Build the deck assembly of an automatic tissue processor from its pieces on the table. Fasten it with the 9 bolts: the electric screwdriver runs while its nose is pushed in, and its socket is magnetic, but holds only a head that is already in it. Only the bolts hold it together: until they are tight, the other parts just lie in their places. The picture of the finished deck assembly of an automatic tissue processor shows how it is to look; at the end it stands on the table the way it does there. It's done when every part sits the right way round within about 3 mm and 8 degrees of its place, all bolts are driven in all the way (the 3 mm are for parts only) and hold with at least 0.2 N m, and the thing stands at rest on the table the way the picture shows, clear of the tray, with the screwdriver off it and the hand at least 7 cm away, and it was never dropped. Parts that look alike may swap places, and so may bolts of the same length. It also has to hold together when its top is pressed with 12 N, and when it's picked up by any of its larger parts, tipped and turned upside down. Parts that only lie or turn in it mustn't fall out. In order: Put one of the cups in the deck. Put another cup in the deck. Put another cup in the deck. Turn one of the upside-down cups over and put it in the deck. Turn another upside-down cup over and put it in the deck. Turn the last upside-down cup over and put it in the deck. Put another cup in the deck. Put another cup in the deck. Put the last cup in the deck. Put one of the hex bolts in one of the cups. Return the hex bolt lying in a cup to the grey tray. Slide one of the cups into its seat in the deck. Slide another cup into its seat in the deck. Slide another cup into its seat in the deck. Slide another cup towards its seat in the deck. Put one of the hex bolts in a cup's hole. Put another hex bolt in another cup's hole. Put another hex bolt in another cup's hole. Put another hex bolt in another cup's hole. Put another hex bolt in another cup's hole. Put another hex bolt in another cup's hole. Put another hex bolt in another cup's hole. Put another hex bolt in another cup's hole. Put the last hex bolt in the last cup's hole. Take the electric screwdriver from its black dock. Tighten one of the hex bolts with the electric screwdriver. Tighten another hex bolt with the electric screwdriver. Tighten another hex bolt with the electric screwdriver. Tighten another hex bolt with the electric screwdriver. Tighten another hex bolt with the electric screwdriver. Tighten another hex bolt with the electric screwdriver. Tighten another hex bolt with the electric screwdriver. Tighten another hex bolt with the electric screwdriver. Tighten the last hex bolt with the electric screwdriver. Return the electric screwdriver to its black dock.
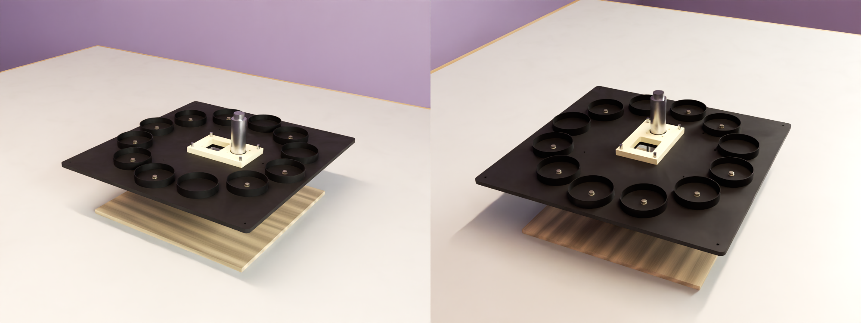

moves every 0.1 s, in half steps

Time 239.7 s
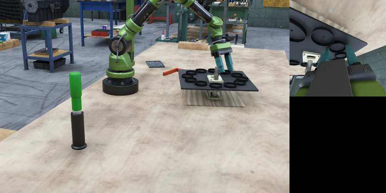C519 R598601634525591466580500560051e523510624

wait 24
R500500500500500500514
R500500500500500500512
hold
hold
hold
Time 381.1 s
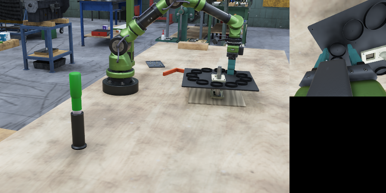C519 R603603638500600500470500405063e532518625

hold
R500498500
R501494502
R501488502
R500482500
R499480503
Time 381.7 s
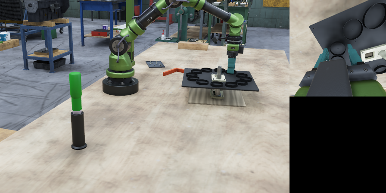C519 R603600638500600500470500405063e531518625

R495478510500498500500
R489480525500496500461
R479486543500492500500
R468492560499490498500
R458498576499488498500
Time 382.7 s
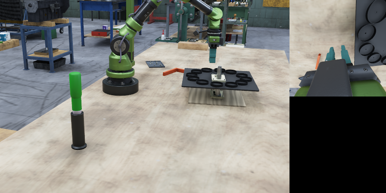C519 R585597671502600499490499401024e522509637

R446508582501486497500
R444510583500486500500
R443512581500484500500
R443514579501484497500
R440516578501486497500
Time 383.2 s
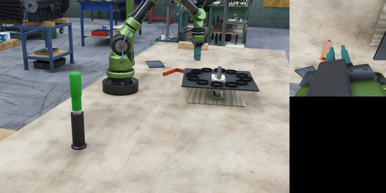C519 R570601694504600500504500400024e519508645

R440518578500486500500
R440520578500486500500
R440520578502486499500
R438520578502484499500
R438520578499484498500
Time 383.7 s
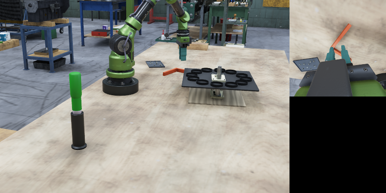C519 R553606716504600501518500402024e518510656

R434520573499486498500
R433520570502486499500
R433524570502486499500
R430528568501486497500e506530542
R434530565501486497500e519540538
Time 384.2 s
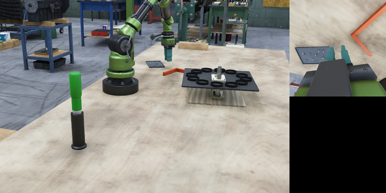C519 R536612734506600501530499405024e516516669

R444532557502488499500e521544535
R457530547502490499500e517540532
R471526531500494500500
R486520515e512522511
R497514503
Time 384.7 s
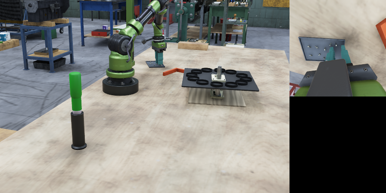C519 R524620746507600502538499408024e520525677

hold
hold
hold
hold
R500500500500498500500
hold
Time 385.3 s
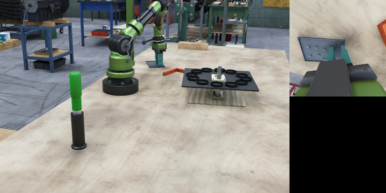C519 R524621746506600502539499408024e521526676

hold
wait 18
R500500500501500502488
R501500502498492507500
R503500501493480515500
R502502499489472518500
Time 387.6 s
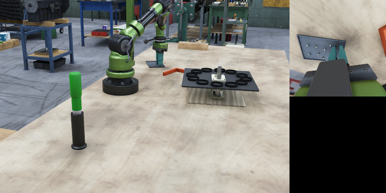C519 R524621746499600499548500412012e523528677

R502504499489472518500
R502506499492482513500
R500508500
R500506500
R500504500
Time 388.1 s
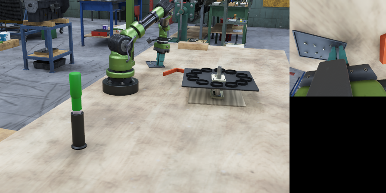C519 R525622746491599494557500418012e525533679

R500504500
hold
hold
R498500501500500500488
hold
hold
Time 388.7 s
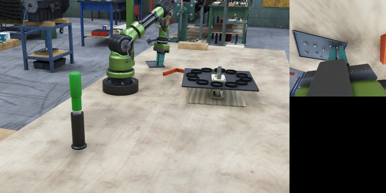C519 R524623746491599494557500418012e525534679

hold
hold
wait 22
R500498500
R500494500
R499488498
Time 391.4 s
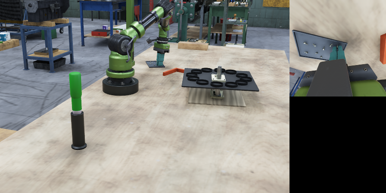C519 R524622746491599494557500418006e525533679

R499484496
R499484490500498500500
R496486476500496500500
R490490457500494500500e509474463
R486494439500492500500
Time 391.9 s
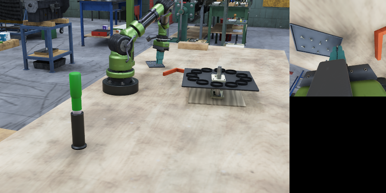C519 R523618742492599494559500419006e525528674

R482502424500490500500
R480506418500490500500
R482508422498490501500
R484510436498492501500
R490512457498494501500
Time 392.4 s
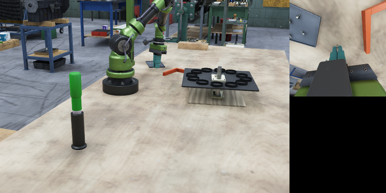C519 R518620720492599493567500425006e525518660

R492512477
R497512491
R499512498
R500508500
R500504500
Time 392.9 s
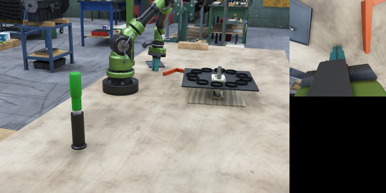C519 R517623717492599492568500426006e526519660

hold
hold
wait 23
R500500500502500499515
R500500500502500499509e507504496
hold
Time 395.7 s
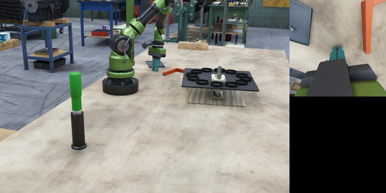C519 R517623717492599493568500426009e526519659

hold
hold
R500498500
R500494500
R503488501500502500500
R505480502500506500540
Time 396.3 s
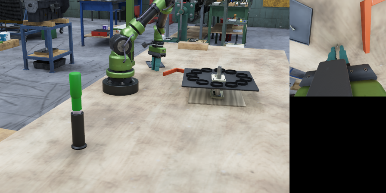C519 R517622717492599493567500426015e526519658

R513468506502518495540
R518460511506532492540
R522464514506538492540
R524474513506536492540
R518488509504526492539
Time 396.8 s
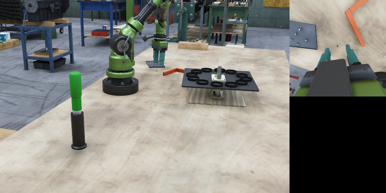C519 R522613720498600499544500410059e521513655

R508500506502514495500
R503502503
R502502499500502500500
hold
hold
